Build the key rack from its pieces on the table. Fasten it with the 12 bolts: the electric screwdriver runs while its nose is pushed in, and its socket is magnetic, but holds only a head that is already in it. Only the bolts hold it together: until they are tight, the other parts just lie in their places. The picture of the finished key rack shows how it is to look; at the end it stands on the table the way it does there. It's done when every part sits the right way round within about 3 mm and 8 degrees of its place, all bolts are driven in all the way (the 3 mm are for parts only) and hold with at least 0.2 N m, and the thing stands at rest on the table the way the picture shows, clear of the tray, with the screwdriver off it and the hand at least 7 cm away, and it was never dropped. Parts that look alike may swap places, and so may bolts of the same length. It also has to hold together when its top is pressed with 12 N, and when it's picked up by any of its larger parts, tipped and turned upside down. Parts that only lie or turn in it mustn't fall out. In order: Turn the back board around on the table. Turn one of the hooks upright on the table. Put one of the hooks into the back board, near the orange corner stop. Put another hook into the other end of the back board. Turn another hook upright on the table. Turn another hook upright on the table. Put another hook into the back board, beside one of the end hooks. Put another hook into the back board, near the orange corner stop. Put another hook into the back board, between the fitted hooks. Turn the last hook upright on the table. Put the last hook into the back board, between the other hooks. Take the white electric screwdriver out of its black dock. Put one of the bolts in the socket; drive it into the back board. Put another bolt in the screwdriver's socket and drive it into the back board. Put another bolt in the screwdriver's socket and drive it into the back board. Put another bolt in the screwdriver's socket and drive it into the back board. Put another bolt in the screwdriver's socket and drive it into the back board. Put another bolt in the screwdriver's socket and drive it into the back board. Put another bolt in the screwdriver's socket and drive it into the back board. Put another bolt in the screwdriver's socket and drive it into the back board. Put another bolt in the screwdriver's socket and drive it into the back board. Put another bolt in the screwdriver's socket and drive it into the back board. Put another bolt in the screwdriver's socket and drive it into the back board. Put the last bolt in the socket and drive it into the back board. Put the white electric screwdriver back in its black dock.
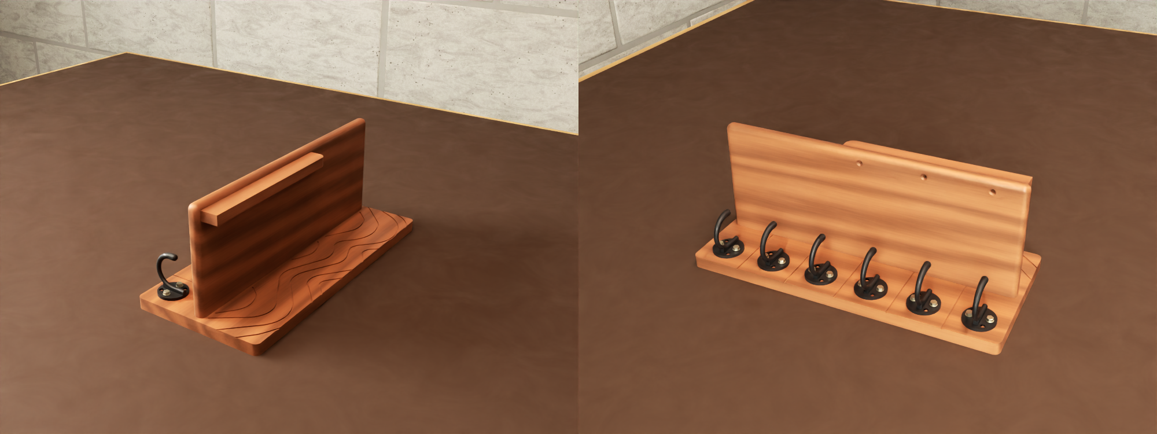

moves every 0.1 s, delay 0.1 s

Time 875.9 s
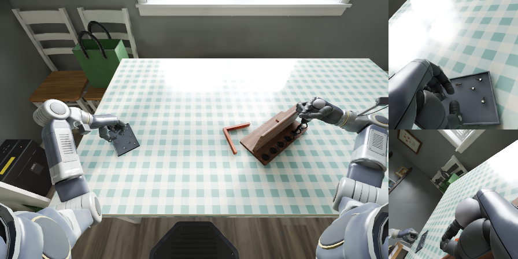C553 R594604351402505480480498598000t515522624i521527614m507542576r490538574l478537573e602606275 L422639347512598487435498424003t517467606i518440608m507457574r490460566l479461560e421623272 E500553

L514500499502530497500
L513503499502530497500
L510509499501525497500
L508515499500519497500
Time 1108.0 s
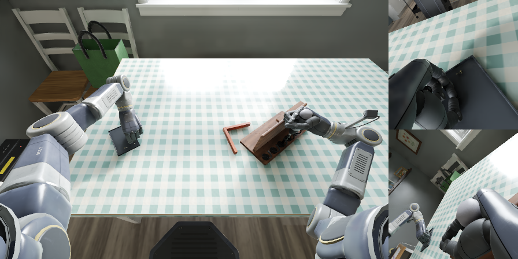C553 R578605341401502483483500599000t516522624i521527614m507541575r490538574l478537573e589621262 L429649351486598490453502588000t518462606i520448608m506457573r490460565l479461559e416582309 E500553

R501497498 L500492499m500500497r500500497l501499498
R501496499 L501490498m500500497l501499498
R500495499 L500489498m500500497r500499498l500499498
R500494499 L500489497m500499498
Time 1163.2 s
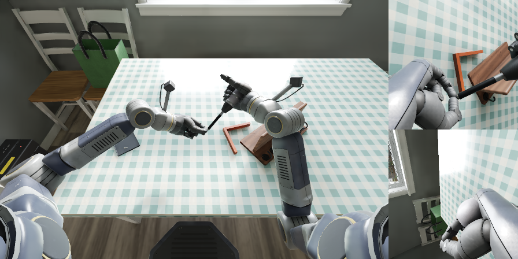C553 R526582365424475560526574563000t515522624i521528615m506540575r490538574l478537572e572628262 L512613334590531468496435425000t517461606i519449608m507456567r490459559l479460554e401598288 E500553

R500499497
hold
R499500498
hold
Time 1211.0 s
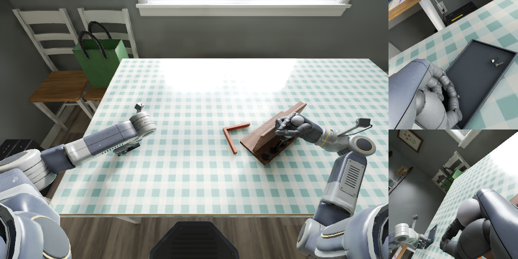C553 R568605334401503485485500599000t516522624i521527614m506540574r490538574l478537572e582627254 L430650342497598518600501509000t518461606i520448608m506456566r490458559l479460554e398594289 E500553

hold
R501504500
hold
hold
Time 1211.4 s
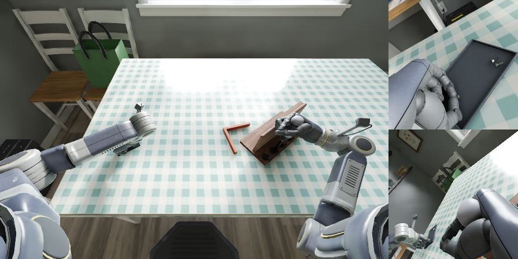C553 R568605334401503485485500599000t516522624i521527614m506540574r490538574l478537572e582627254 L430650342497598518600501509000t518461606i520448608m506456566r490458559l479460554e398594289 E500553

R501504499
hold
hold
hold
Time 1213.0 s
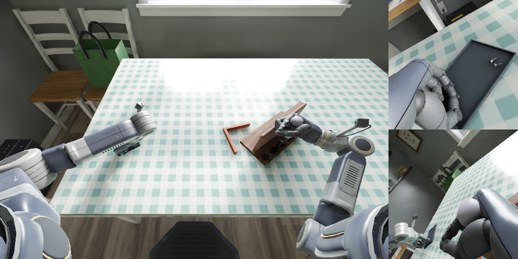C553 R568606334401503485485501599000t516522624i521527614m506540574r490538574l478537572e582627254 L430650343497598517600501509000t518461606i520448607m506456566r490458559l479460554e398594290 E500553

Lt500498500
hold
hold
hold
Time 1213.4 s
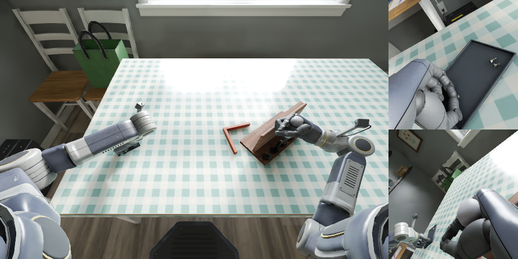C553 R568606334401503485485500599000t516522624i521527614m506540574r490538574l478537572e582627254 L430650343497598517600501509000t518461606i520448607m506456566r490458559l479460554e398594290 E500553

R501500500499500501500
R501498499499499501500
R501497498499497501500 L500498499
R501497497500496501500 L500494500
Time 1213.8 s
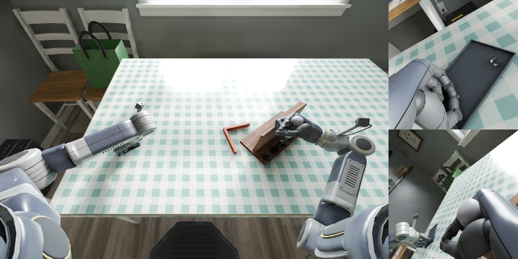C553 R568605334401503484484501599000t515521624i521527614m506539574r490538574l478537572e582627254 L430650343497598517600502509000t518461606i520448607m506456566r490458559l479460554e398594290 E500553

R501497498 L500491500
R501496498 L500489499
R500495498 L500489498
R499494498 L500490499
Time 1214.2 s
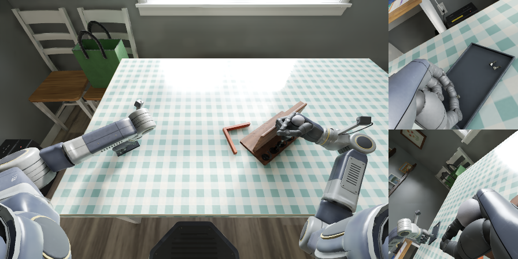C553 R569604333402501480480501598000t515521624i521527614m506539574r490538574l478537572e583626255 L430646342497598517600501509000t518461606i520448608m506456566r490458559l479460554e397593289 E500553

hold
L500498500
hold
hold
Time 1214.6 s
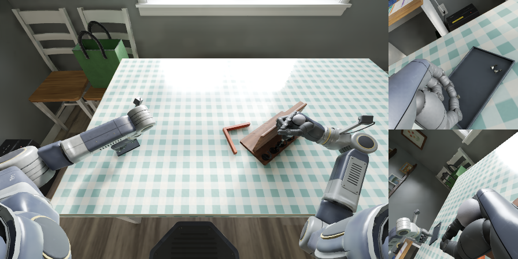C553 R569603333402501480480501598000t515521624i521527614m506539574r490538574l478537572e583626255 L430644343497598517600501509000t518461606i520448607m506456566r490458559l479460554e397592290 E500553

Lt501497499
hold
hold
hold
hold
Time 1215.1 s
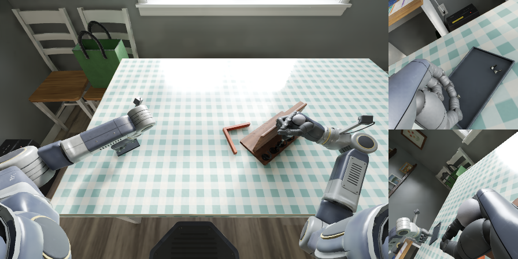C553 R569603333402501480480501598000t515521624i521527614m506539574r490538574l478537572e583626255 L430644343497598517600501509000t518461606i520448608m506456566r490458559l479460554e397592290 E500553

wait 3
Li500503499
hold
hold
Lt500497498
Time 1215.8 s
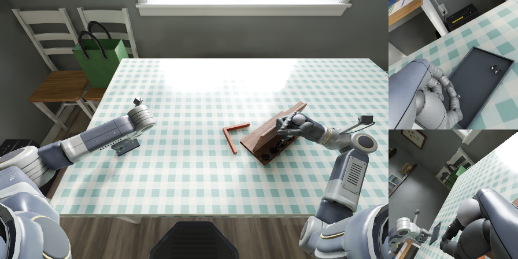C553 R569603333402501480480501598000t515521624i521527614m506539574r490538574l478537572e583626255 L430644343497598517600501509000t518461607i519448608m506456566r490458559l479460554e397592290 E500553

hold
hold
hold
hold
hold
hold
hold
hold
hold
Ri503486487
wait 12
Lt499497498
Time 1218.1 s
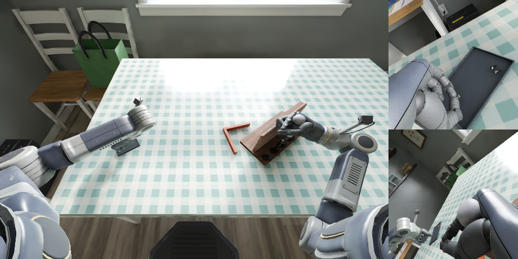C553 R569603333402501480480501598000t515521624i521527614m506539574r490538574l478537572e583626255 L430644343497598517600501509000t518461606i519448608m506456566r490458559l479460554e397592290 E500553

hold
hold
Lt500497498
hold
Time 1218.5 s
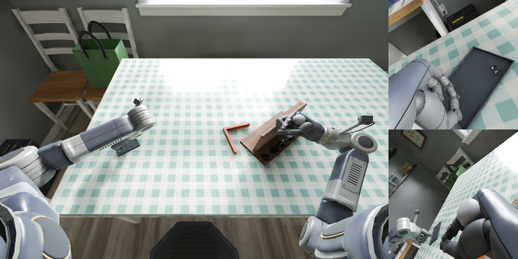C553 R569603333402501480480501598000t515521624i521527614m506539574r490538574l478537572e583626255 L430644343497598517600501509000t518461606i519448608m506456566r490458559l479460554e397592290 E500553

hold
R500498499t509527492
R500491499 L500494498
R500481500 L503489498501502499500
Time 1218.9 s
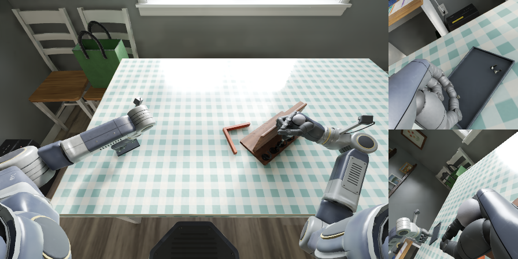C553 R569603333402501480480501598000t516521624i521527614m506539574r490538574l478537572e583626255 L430644342497598517600501509000t518461606i519448608m506456566r490458559l479460554e397592290 E500553

R499469502500501498500 L512485496504507497500e495494499
R494461505498504498500 L522483494507512494500
R481460514494510497500e507496503 L530483493510517491500
R468464524489517495500 L535484493511520489500
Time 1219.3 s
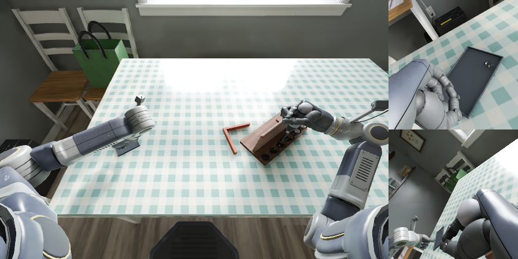C553 R567589335401502484485504599000t516521624i521527614m506539574r490538574l478537572e586624257 L437637341506597524600495495000t518461606i519448608m506456566r490458559l479460554e396590289 E500553

R463470532485523495500 L537487492510521487500e490499489
R464475538483526496500 L538489491509522486500
R468480539482528498500 L539490490508522486500
R471485538482529500500 L540490491508522485500e492503484
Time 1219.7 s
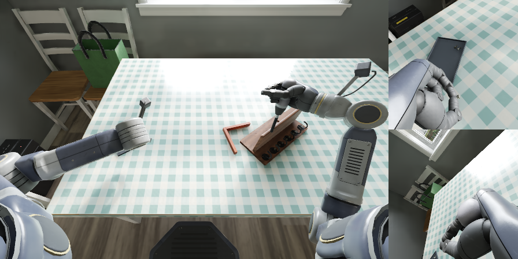C553 R552577352402509516518527595000t516521624i521527614m506539574r490538574l478537572e589622260 L455631338534589532590479462000t518461606i519448608m506456566r490458559l479460554e392590285 E500553

R476490535482530502500 L542491493506522484500
R480494532482530504500 L543492495505522484500e496505488
R483498526482531506500 L543492495504522484500
R485503520482531507500 L542491494502522483500e498503492
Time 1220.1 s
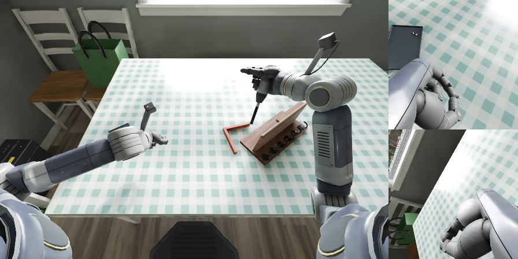C553 R542575368416514553552552568000t516521624i521527614m506539574r490538574l478537572e592615274 L475627335562575523566466434000t518461606i519448608m506456566r490458559l479460554e390592279 E500553

R487509510483530509500 L543490495500522483500
R488515503485529511500 L543489497499522483500
R489522496488523510500e480501514 L545488497498521484500e507498513
R488526491492516507500 L544488497497520485500
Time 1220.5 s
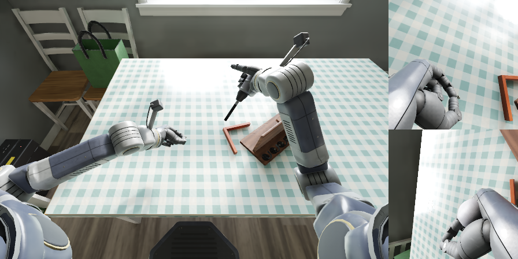C553 R538579373440518578563570533000t516521624i521527614m506539574r490538574l478537572e585610289 L492623332580559502536454419000t518461606i519448608m506456566r490458559l479460554e390594278 E500553

R489522490496509503500e483513496 L539488500497516488500
R489514491498503501500e483513495 L532487505498511491500
R494506494 L521488507499506495500
R498501497 L512490506
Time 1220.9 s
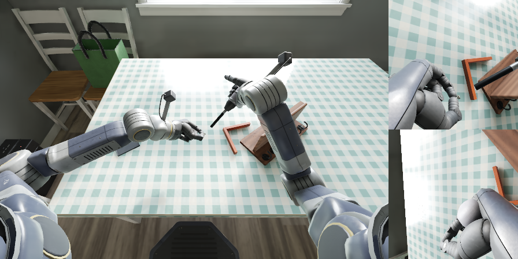C553 R533588369451520585562576518000t516521624i521527614m506539574r490538574l478537572e577615287 L510616332588543478505447415000t518461606i519448608m506456566r490458559l479460554e396592287 E500553

R500499498498500500500 L505494503
hold
L500499499
L500499499
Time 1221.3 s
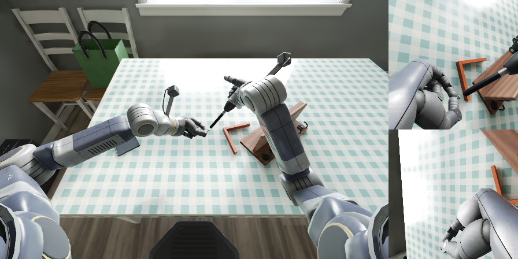C553 R533589369451520585562577517000t516521624i521527614m506539574r490538574l478537572e576615287 L512614334588543478505447415000t518461606i519448608m506456566r490458559l479460554e398591291 E500553

R500499499
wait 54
R500500498
R500502497
R500504497
R500503498
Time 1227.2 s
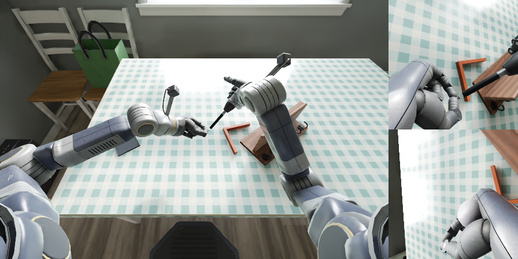C553 R533589369451521585562577517000t516521624i521527614m506539574r490538574l478537572e576616287 L512614334588543478505447415000t518461606i519448608m506456566r490458559l479460554e398591291 E500553

R499501499
R499501499
R498500499
R499500498
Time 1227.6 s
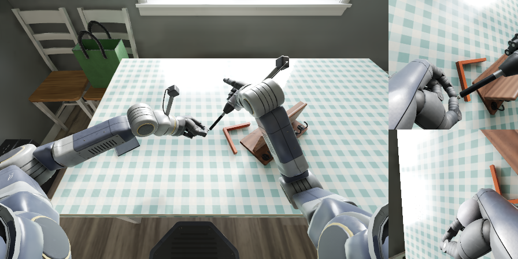C553 R532591369451520585562577517000t516521624i521527614m506539574r490538574l478537572e576616286 L512614334588543478505447415000t518461606i519448608m506456566r490458559l479460554e398591291 E500553

hold
R500500499
R499499499
R498498498
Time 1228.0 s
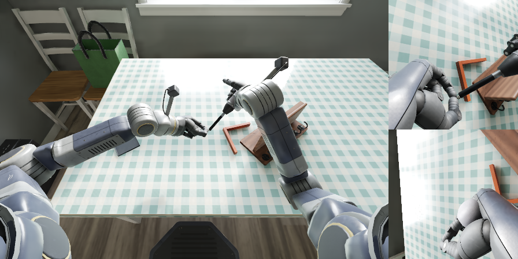C553 R532591369451520585562577517000t516521624i521527614m506539574r490538574l478537572e576617285 L512614334588543478505447415000t518461606i519448608m506456566r490458559l479460554e398591291 E500553

L500499499
R501499498
Lt501497499
R501500498
